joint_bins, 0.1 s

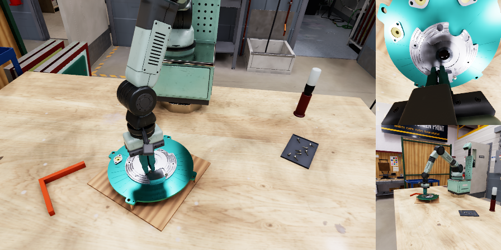R joints -11 51 -18 110 49 24 100, 469 -39 77, 7 7 -100, -57 82 1, 8. Camera 916 107 600, -78 -6 -62, -11 99 3

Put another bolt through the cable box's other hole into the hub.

128 128 128 128 128 128 128 0
